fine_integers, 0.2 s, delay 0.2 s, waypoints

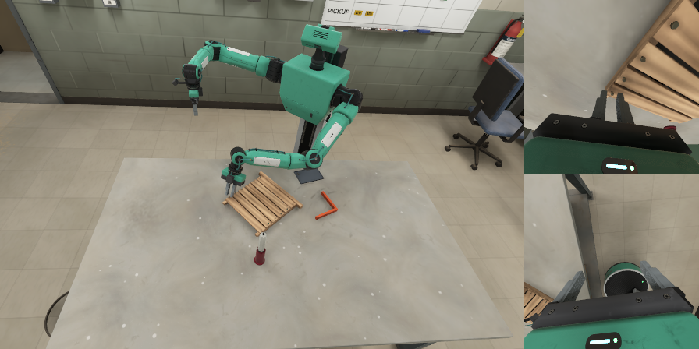R 558 -442 252, -1 0 -100, -69 -73 0, 106. L 780 2 54, 39 8 -92, -18 98 1, 18. Base. Camera 1427 586 1127, -58 -37 -73, -60 80 8
55805,-44161,25211,29149,-11631,-69,10593,78047,181,5418,-2377,27223,651,1818,0,0,0

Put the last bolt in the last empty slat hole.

55805,-44167,25206,29136,-11624,-55,10593,78016,203,6904,-2379,27193,623,1818,2,7,3
